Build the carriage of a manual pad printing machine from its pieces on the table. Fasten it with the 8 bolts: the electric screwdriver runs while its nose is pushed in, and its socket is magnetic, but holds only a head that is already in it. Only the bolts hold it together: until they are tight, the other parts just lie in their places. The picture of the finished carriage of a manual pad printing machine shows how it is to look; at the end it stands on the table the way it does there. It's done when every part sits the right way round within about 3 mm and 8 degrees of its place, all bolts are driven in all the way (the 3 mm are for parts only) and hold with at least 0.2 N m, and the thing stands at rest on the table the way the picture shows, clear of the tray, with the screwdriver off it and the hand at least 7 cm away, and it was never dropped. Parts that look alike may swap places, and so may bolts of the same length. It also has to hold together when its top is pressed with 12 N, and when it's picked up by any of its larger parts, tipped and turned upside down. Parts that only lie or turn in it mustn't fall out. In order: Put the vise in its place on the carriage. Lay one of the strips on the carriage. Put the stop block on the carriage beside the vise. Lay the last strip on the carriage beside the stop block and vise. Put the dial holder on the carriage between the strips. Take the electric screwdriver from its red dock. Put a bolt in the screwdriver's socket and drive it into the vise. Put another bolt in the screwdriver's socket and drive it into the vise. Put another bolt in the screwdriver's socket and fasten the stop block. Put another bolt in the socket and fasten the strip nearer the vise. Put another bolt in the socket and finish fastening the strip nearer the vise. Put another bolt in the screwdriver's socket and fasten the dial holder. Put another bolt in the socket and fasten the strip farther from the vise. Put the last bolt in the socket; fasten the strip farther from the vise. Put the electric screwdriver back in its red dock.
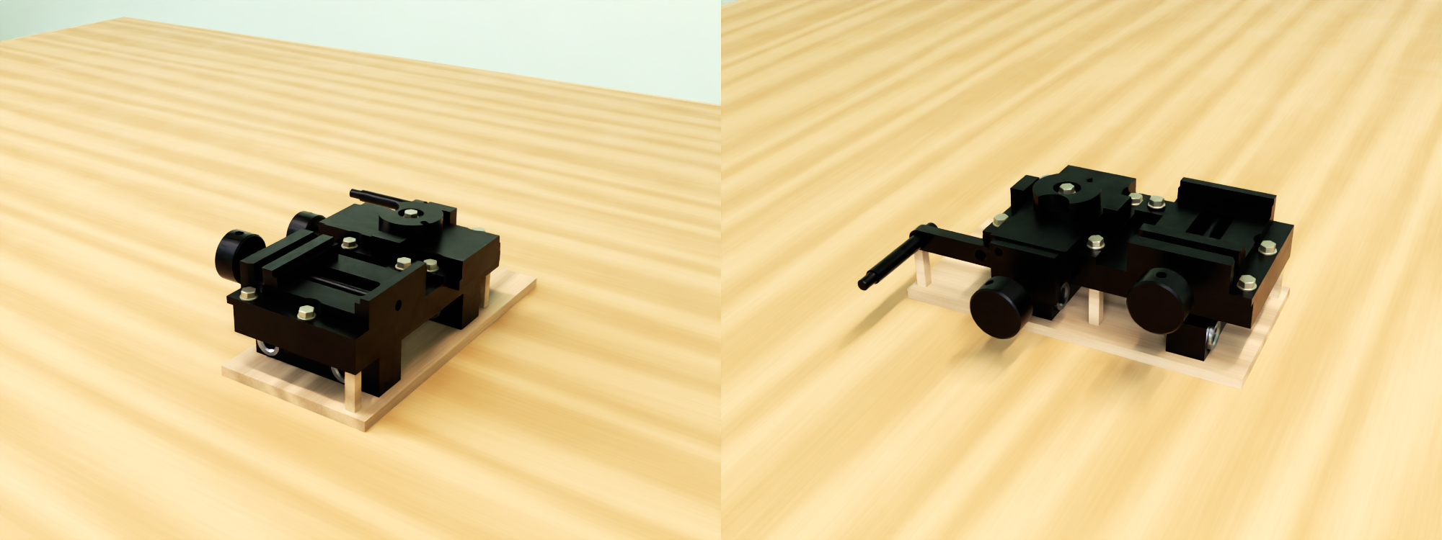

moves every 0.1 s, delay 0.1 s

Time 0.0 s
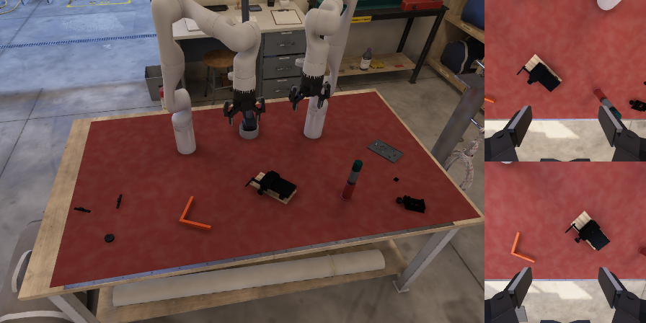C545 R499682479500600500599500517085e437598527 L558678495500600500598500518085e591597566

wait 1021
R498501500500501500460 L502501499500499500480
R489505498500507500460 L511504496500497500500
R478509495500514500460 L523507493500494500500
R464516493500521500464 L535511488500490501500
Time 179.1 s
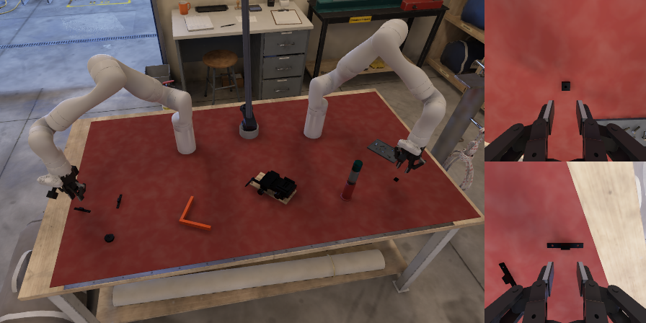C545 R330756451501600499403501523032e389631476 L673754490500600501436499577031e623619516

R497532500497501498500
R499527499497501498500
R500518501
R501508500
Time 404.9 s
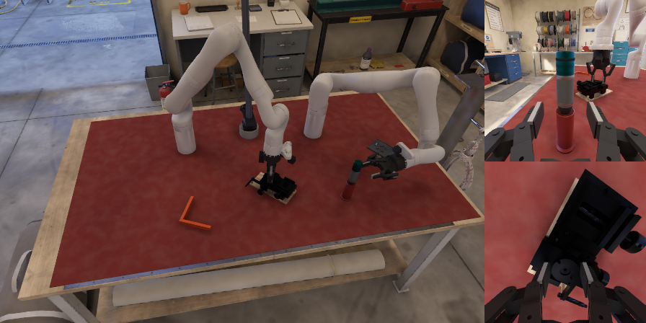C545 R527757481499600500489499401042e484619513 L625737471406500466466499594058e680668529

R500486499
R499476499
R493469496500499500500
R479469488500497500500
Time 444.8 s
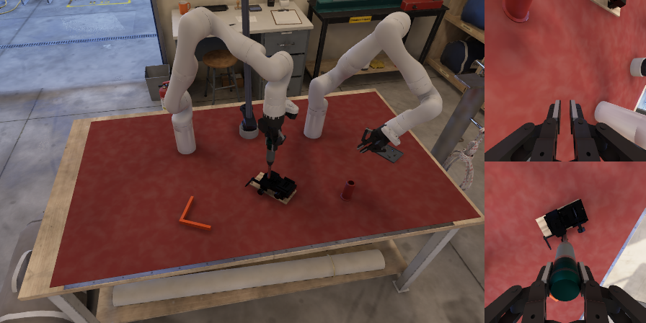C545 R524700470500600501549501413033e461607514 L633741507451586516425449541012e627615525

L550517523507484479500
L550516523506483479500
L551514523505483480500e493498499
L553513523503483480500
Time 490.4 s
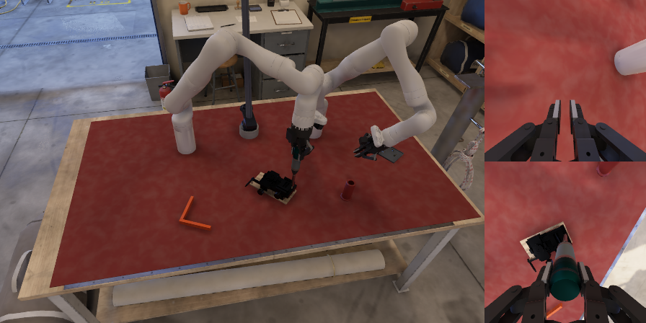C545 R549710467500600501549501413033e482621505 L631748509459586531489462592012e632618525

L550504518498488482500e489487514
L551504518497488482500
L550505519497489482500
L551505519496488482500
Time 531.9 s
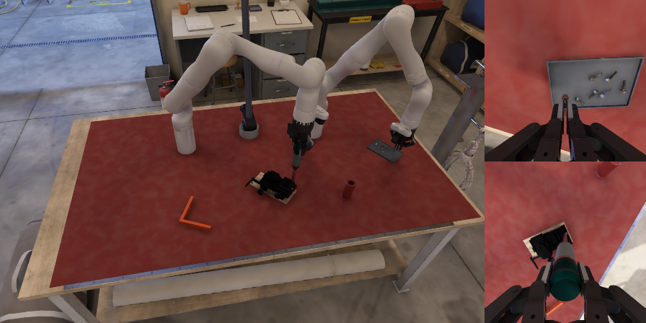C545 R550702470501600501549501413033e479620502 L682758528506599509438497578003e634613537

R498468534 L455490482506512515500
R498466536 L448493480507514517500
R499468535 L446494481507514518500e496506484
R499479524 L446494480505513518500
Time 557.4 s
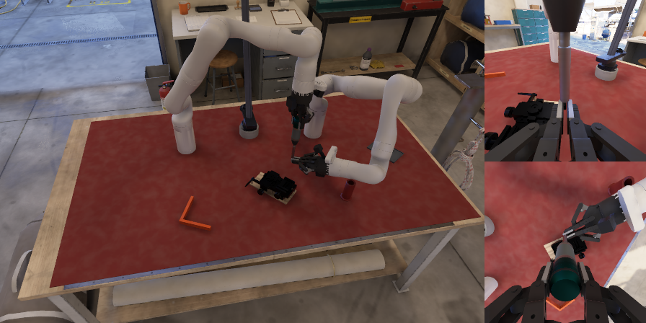C545 R550691489500600500549500413033e475614512 L552738488416525549550499586021e638655492

hold
L503501499
L505501497
L510502494
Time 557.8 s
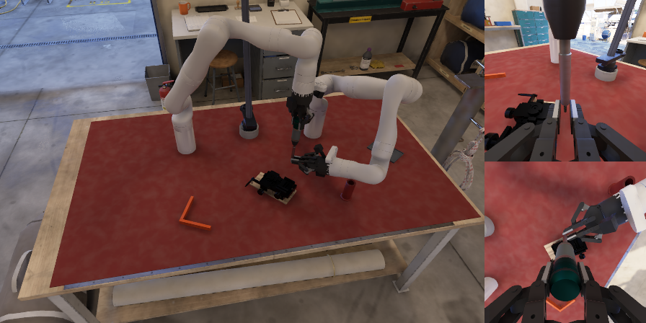C545 R550691489501600501549500413033e475613512 L553738488416525549550499586012e639655492

L516502491
R499501495 L527502492504498495500
R498505486 L538503496510496488500
R496510473500500500500 L544503503515492482500
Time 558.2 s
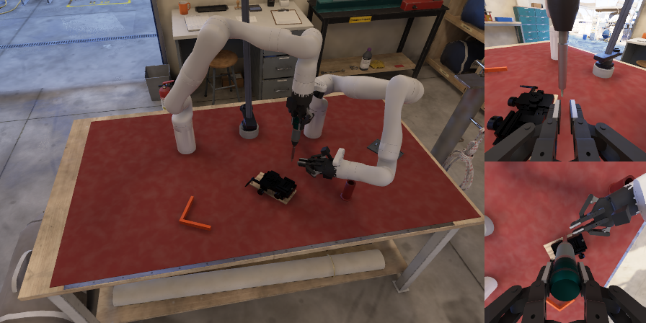C545 R549692487500600501550500413033e475614511 L564739485417529548547489587012e641654494

R495513463 L540504511520490478500e492472513
R494514458 L537505517522488475500
R493514457 L535506520522487474500
R493516462499500500500 L534506521521485475500
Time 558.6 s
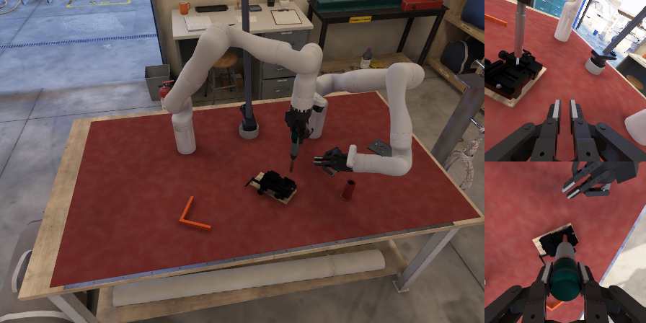C545 R547698470500600501550501413033e476618503 L580741491422543545521451584012e638642500

R493517468 L533505521520484476500
R495518478 L534505520520482476500
R497519488 L534505519519481476500
R499515497 L534505519518480477500
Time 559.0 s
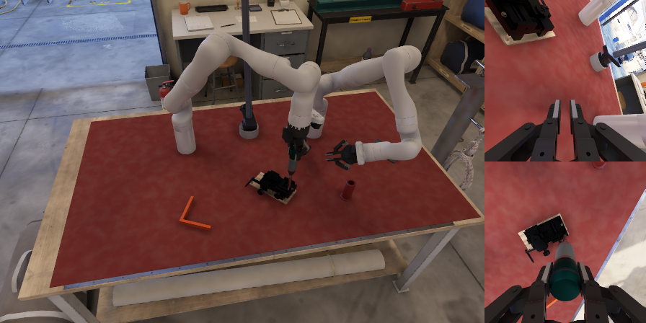C545 R544707460500600501550500413033e476621497 L595744499428557539479428566012e633632506

R500508500 L534504519518480477500
R500503500 L534504519517478477500
R500502500 L533504518516477478500e483484509
R500502501 L533505519515476479500
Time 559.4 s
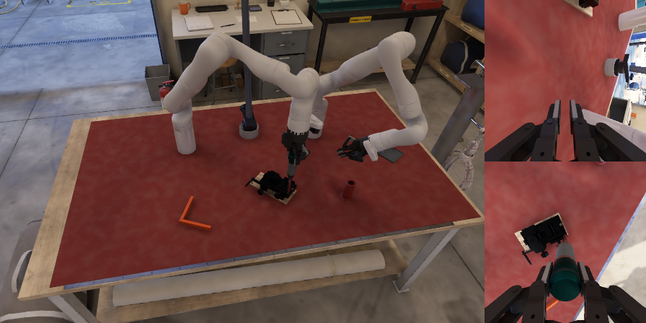C545 R544710460500600500550500413033e476621497 L609746507437570533438429533012e627624512

R500501500 L532505519515475480500
R500500500 L533505520514474480500
L534505520513473480500
L534505520511472481500
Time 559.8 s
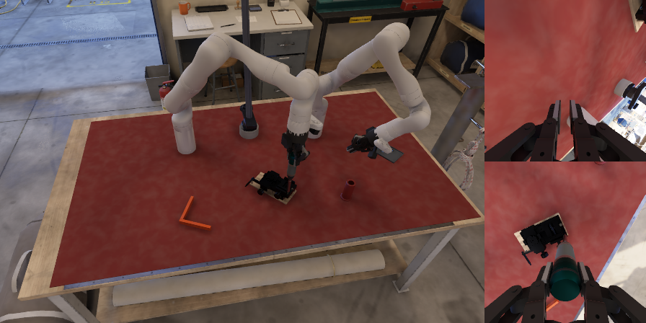C545 R544710460500600500550500413033e476621497 L624748515447581526415448491012e623620516

L534506519510472482500
L534506520510471483500
L534505521509470483500
L535505521507469483500e495496504
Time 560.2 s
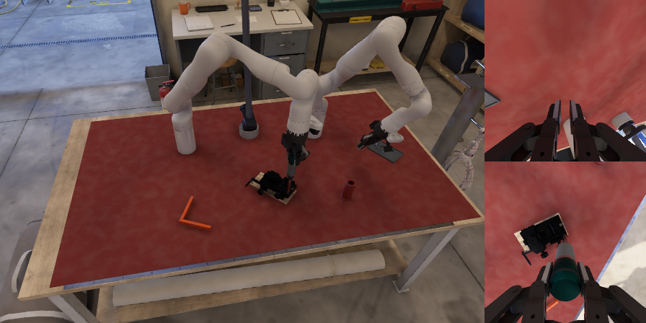C545 R544710460500600500550500413033e476621497 L638751523459590518419474447012e622617519

L535504520506469484500
L534504520506468486500
L534504519504467486500
L532505519503467487500
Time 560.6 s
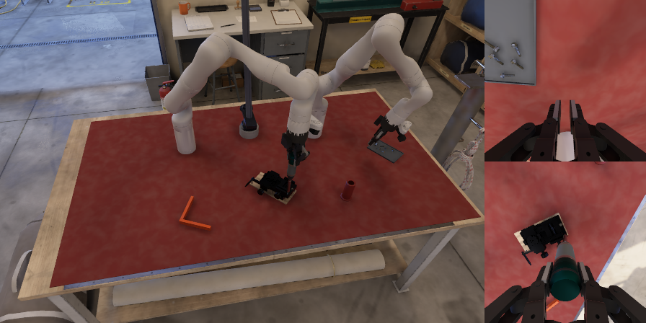C545 R544710460500600500550500413033e476621497 L653753532473596509450494414012e622616520

L533504519502467488500
L529503517501470490500
L523502515500476492500
L514501509500486494500
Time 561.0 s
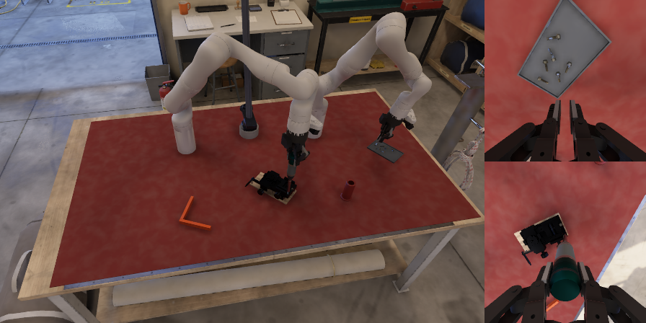C545 R544710460500600500550500413033e476621497 L666754539485599501490500400012e626617522

L506500504500494497500
L501500500
hold
hold
hold
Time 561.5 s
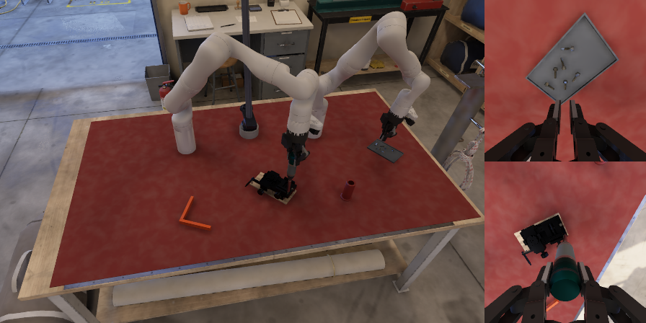C545 R544710460500600500550500413033e476621497 L667754540488599500496500400012e626616523

hold
hold
hold
hold
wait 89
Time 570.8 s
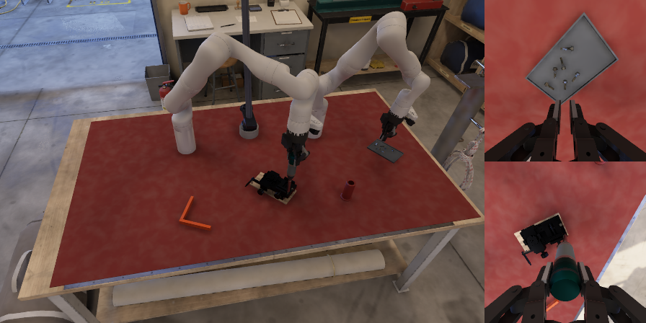C545 R544710460500600500550500413033e476621497 L667754540488599500496500400012e626616522

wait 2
R500500500
R501501500
R501501500
R501501500
R501501500
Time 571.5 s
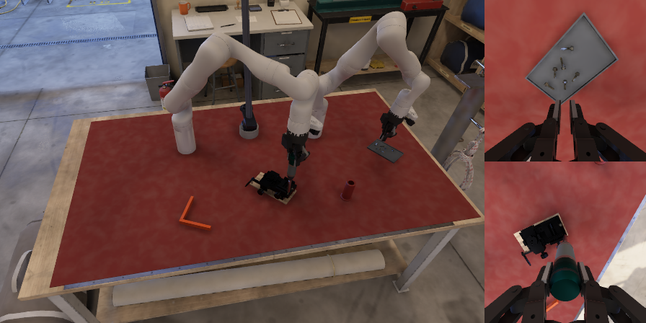C545 R545711460500600500550500413033e476621497 L667754540488599500496500400012e626616522

R500503501
hold
hold
hold
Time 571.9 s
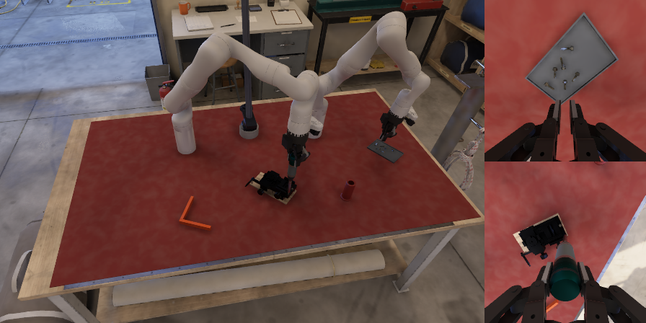C545 R545711460500600500550500413033e476621497 L667754540488599500496500400012e626616522

hold
hold
hold
hold
R500502500500500500500
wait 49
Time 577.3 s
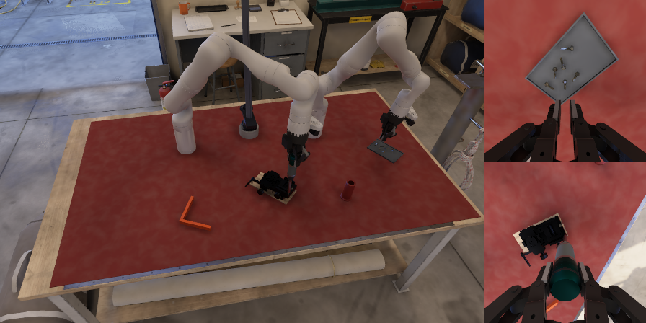C545 R545711460501600500550499413033e476621497 L667754540488599500496500400012e626616522

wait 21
R500501500
R500499500
R500497500
R499497500
R499497500
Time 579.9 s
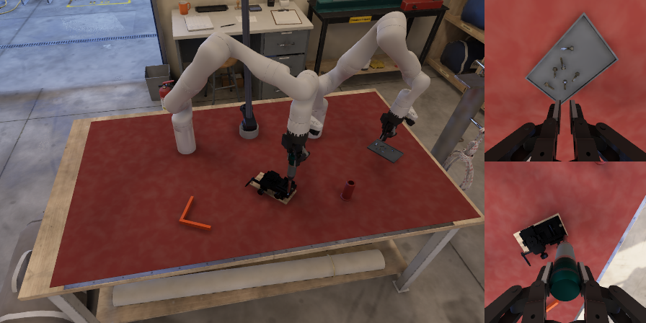C545 R545711460500600500550500413033e476621497 L667754540488599500496500400012e626616522

R499498500
R500500500
R500501500
R500502500
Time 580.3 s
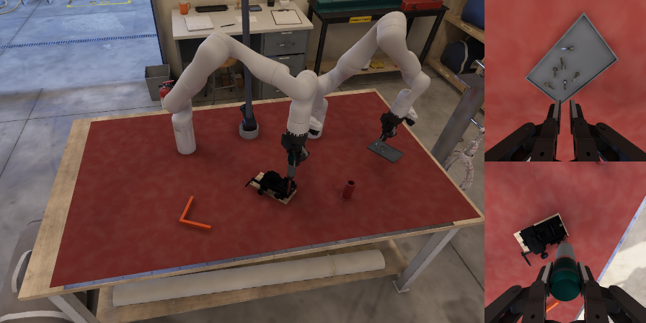C545 R544711460500600500550500413033e476621497 L667754540488599500496500400012e626616522

hold
hold
hold
hold
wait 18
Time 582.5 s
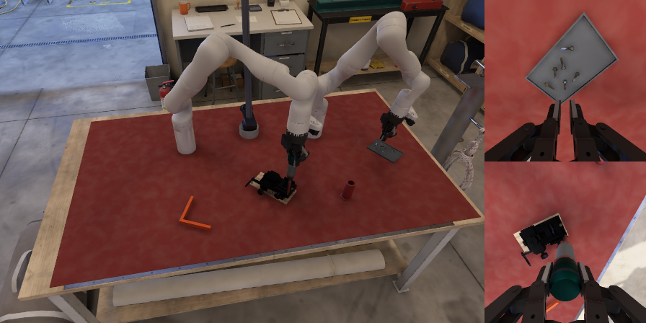C545 R544711460501600500550500413033e476621497 L667754540488599500496500400012e626616522

hold
hold
hold
hold
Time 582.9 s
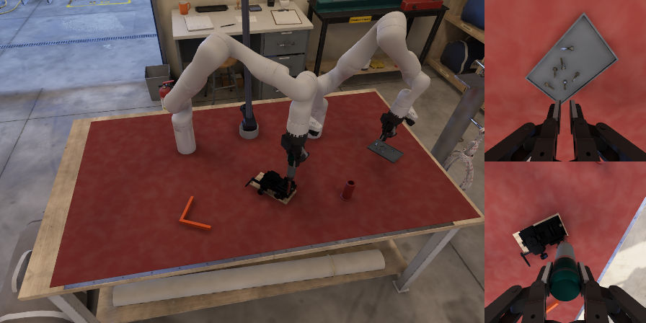C545 R544712460501600500550499413033e476621497 L667754540488599500496500400012e626616522

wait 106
R500501500
R500504500
R500506500
R500506500
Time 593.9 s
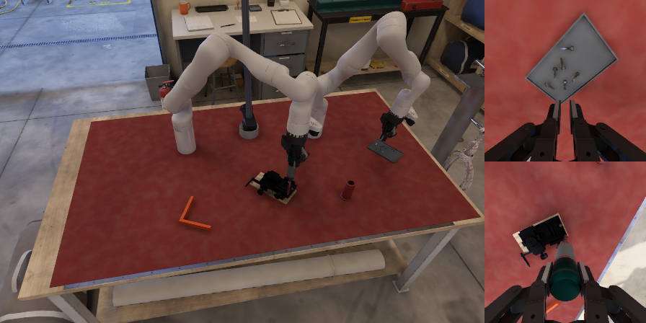C545 R544713460501600500550499413033e476621497 L667754540488599500496500400012e626616522

R500506500
R500507500
R500508500
R500508500
